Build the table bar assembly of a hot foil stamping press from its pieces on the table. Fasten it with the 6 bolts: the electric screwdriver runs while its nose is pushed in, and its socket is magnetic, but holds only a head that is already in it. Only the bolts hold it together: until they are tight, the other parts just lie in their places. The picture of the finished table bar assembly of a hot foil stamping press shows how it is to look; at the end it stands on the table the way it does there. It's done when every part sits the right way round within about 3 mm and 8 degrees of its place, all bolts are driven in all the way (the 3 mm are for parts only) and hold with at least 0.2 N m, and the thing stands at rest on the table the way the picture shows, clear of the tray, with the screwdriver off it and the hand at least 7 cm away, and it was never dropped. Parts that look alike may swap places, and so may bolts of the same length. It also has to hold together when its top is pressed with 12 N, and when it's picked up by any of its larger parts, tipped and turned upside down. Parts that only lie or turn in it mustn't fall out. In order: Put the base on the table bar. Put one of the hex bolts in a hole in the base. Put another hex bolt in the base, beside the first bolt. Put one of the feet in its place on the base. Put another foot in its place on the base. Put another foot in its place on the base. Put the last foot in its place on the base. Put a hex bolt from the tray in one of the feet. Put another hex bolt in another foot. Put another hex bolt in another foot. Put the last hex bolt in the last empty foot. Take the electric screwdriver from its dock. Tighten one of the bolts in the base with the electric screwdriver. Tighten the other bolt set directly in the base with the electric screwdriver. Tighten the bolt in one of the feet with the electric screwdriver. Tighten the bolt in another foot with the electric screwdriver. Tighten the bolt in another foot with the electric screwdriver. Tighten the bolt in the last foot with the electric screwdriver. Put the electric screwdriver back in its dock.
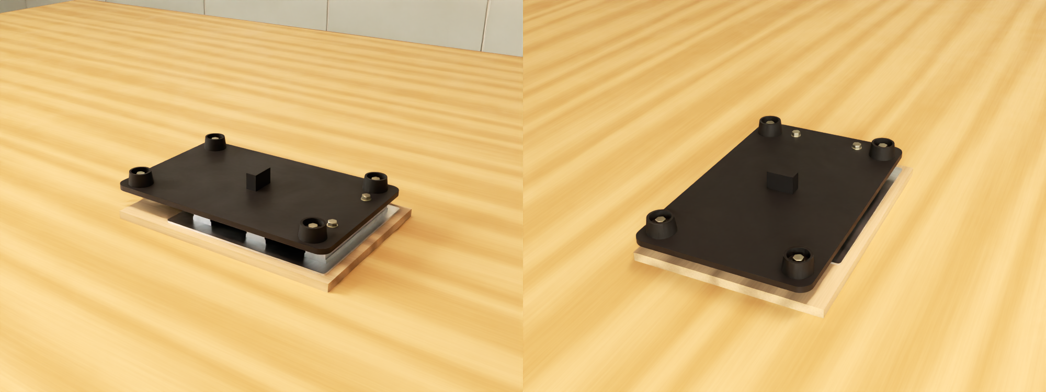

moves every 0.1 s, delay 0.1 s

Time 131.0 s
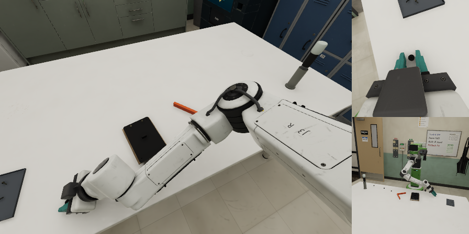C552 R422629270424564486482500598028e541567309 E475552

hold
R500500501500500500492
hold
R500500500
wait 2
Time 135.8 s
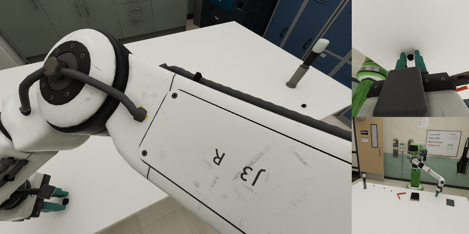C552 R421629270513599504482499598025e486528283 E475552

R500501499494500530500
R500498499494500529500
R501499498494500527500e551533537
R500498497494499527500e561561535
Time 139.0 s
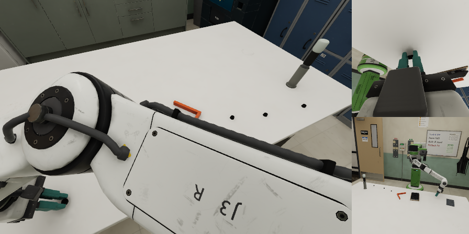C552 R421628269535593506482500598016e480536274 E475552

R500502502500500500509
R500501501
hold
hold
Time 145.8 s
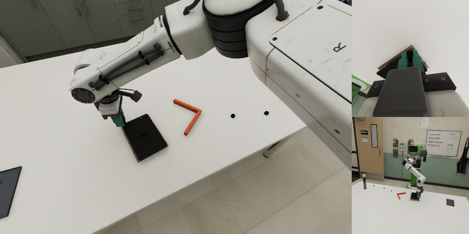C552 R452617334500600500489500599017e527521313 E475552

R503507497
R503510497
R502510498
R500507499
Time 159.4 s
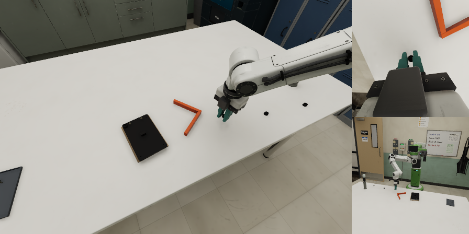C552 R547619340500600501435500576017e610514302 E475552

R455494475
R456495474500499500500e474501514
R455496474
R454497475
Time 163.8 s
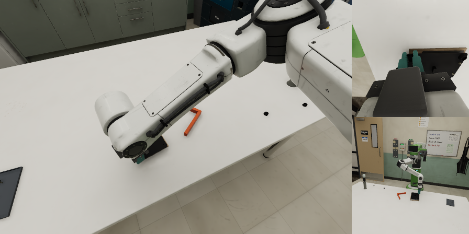C552 R472622301500600501434500575017e548527318 E475552

hold
hold
hold
hold
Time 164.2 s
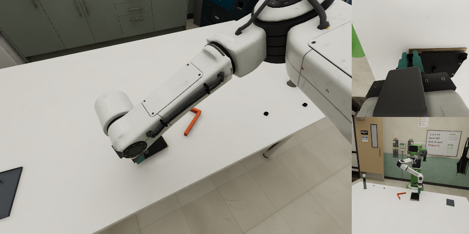C552 R472622301500600501434500575017e548527318 E475552

hold
hold
hold
hold
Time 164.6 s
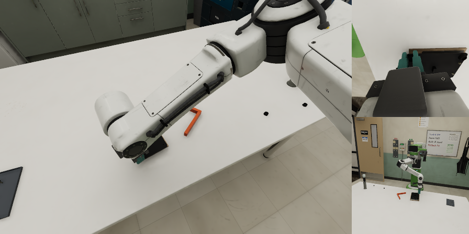C552 R472622301500600501434500575017e548527318 E475552

hold
hold
hold
hold
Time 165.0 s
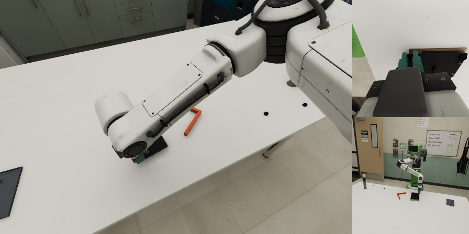C552 R472622301500600501434500575017e548527318 E475552

hold
hold
hold
hold
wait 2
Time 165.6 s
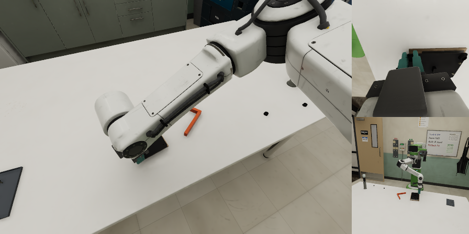C552 R472622301500600500434500575017e548527318 E475552

hold
hold
hold
hold
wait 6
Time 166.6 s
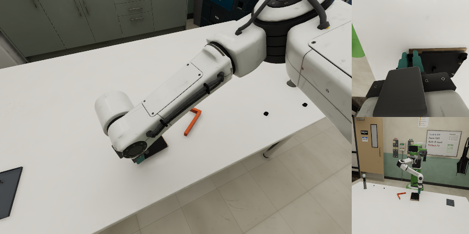C552 R472622301500600500434500575017e548527318 E475552

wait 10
R500500500500500500515
R500500500500500500510
hold
hold
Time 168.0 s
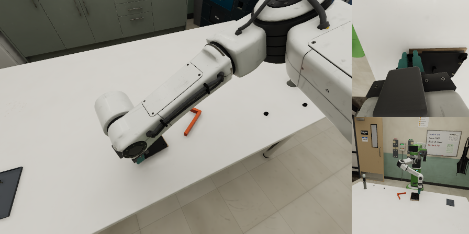C552 R472622301500600500434500575017e548527318 E475552

hold
R500500499
R501496500
R505486502500499500500
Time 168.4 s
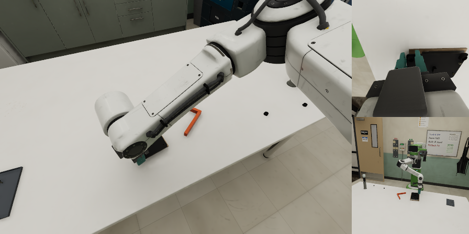C552 R472622301500600500434500575027e548527318 E475552

R515479506500498500500
R531480511500496500500e533479500
R545486516500495500504
R550490518500494500500e550483496
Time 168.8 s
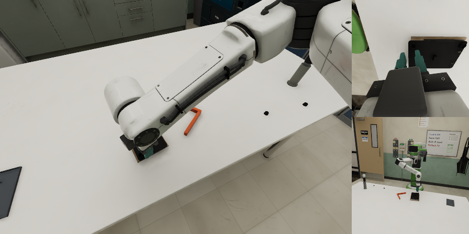C552 R482613305500600501431499572027e556519318 E475552

R550491518499493500500
R550494518499493500500e547485491
R550496518500492500500
R551497517500491499500
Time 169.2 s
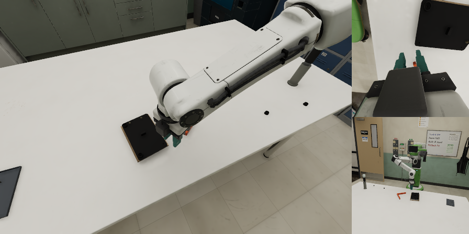C552 R503611313499600500424499565031e577513315 E475552

R551498517500491499500e542487483
R551496517500491500500
R551497518500491500500
R551498519500490500500e535488479
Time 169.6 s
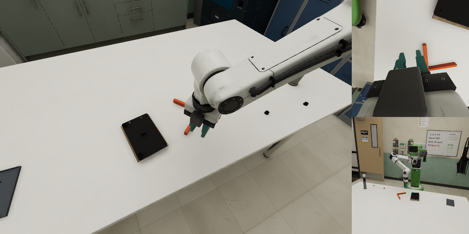C552 R525609320500600500416500554031e596507308 E475552

R551499519500490500500
R552499519500490500500e538502476
R553499518500491499500
R552499517500491499500
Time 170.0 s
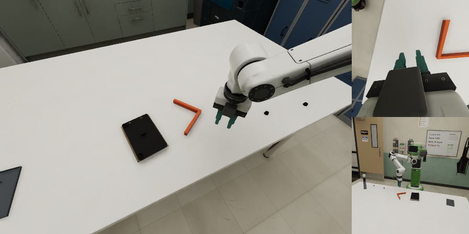C552 R547609328500600500409500541031e612505299 E475552

R552499517500491500500
R552501518500491500500
R552502519501491500500
R551503518500492500500
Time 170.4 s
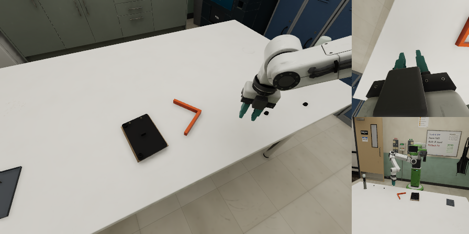C552 R569609336500600500404500529031e624505289 E475552

R551504517500493500500e513502486
R549505517500494499500
R544506515500495499500
R534508512500497500500
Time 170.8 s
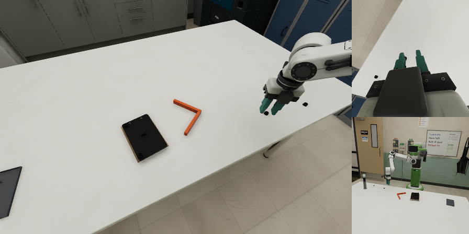C552 R591612343500600500402500519031e630507282 E475552

R524507509501498500500
R512504504
hold
hold
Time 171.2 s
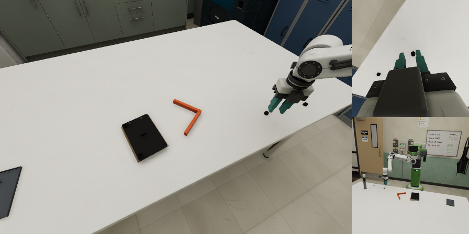C552 R599614346500600500401500517031e633511280 E475552

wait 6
R500501501500500500503
R499508505e496504507
R499517508
R499524509
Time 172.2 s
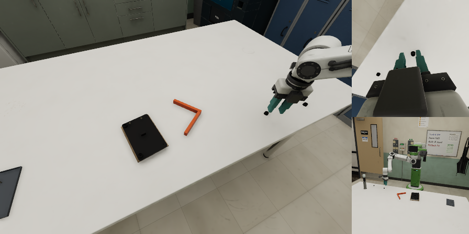C552 R599616347500600500401500517031e632512281 E475552

R500526508500500500503
R499522506500500500495
R500516503
R500508501
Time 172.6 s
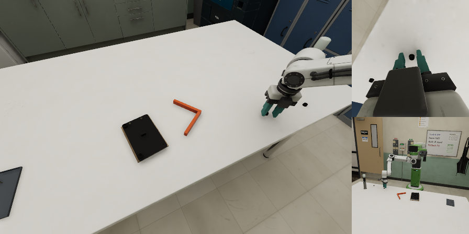C552 R599626350500600500401500517034e630521285 E475552

R500502500500500500505
hold
hold
hold
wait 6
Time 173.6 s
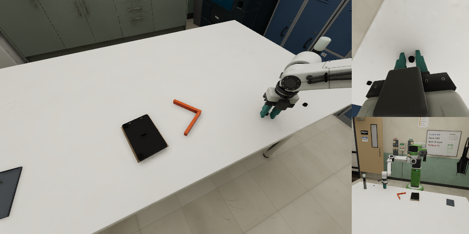C552 R599628351500600500401500517029e630522286 E475552

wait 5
R500500500500500500492
hold
hold
hold
R500500499500500500492
hold
R500500500500500500492
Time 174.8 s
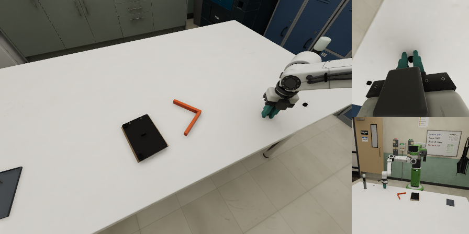C552 R598628351500600500401500517018e630522285 E475552

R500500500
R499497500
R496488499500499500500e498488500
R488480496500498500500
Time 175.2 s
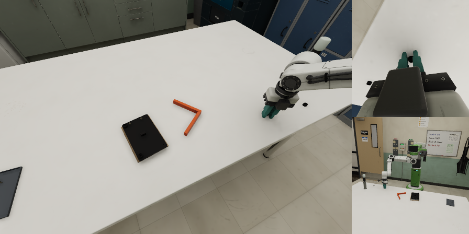C552 R598628350500600500401500517017e630522285 E475552

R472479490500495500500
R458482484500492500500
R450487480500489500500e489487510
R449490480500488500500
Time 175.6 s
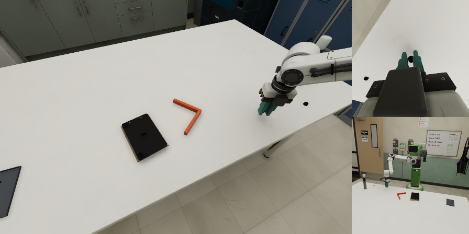C552 R587619347500600500400500510018e628514286 E475552

R449494480500488500500
R449496480500487500500e483497516
R449496480500485500500
R450496481499485500500
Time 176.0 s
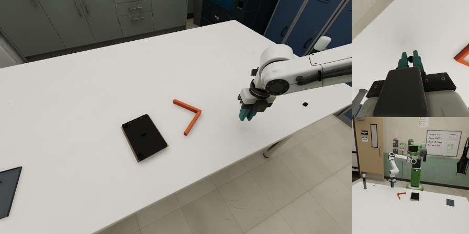C552 R565616338501600501400501491017e622512292 E475552

R451497481499485501500e476501520
R450497480500485501500
R450496480500484500500
R450496480500485500500
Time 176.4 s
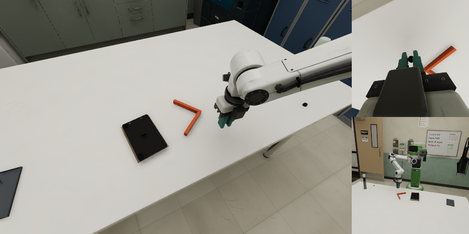C552 R544616330500600500405500469017e612512300 E475552

R449497480500486500500e464503520
R449499480500486500500
R449500481500487500500
R450501481500488501500e458508518
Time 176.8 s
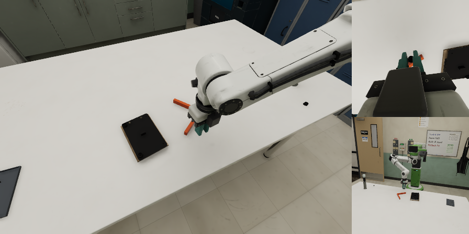C552 R522613321501600501414501449017e597513309 E475552

R452503481500490501500
R457504482500492500500
R465507485500494500500
R475506489500496501500
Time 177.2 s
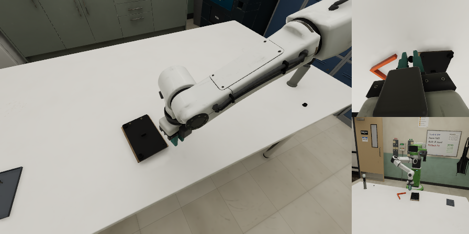C552 R502616313500600500423501437017e579519316 E475552

R488504494
hold
hold
hold
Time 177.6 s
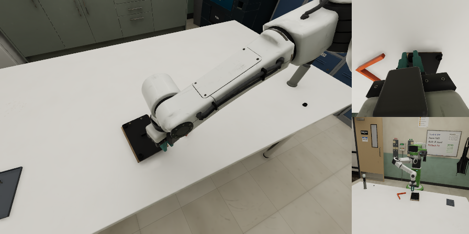C552 R495618310499600500425500434017e573522317 E475552

hold
R500499500500500499500
hold
hold
R499503502
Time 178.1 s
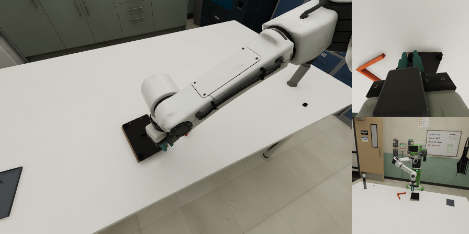C552 R495617310500600500425500434017e573521317 E475552

R496507505e494503501
R495510505
R496509503
R498507502
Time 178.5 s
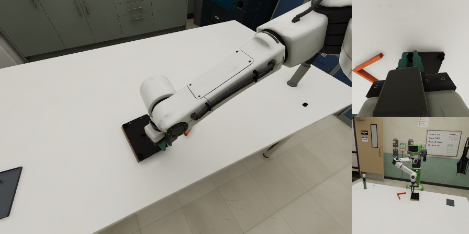C552 R494621312501600500425501434017e571523318 E475552

R499505501
R500503500
hold
hold
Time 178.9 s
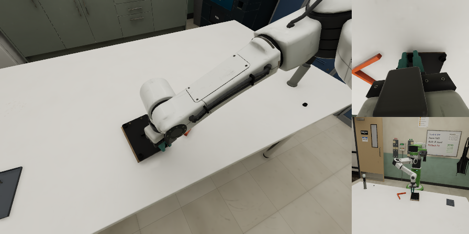C552 R494622313500600501425501434017e570524318 E475552

hold
hold
hold
hold
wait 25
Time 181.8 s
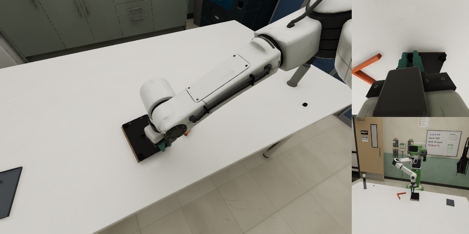C552 R494622313500600501425500434017e570524318 E475552

hold
hold
hold
hold
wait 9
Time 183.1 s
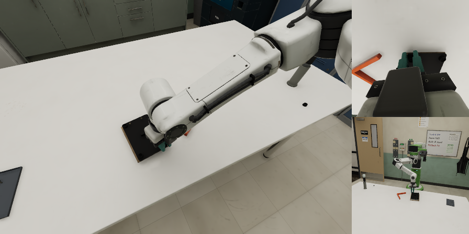C552 R494622313500600501425500434017e570524318 E475552

hold
hold
hold
hold
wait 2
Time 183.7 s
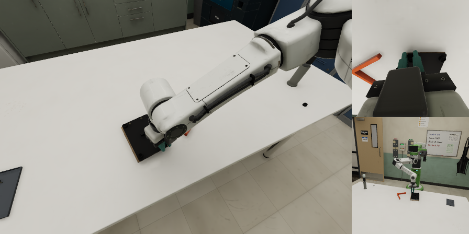C552 R494622313500600501425500434017e570524318 E475552

hold
hold
hold
hold
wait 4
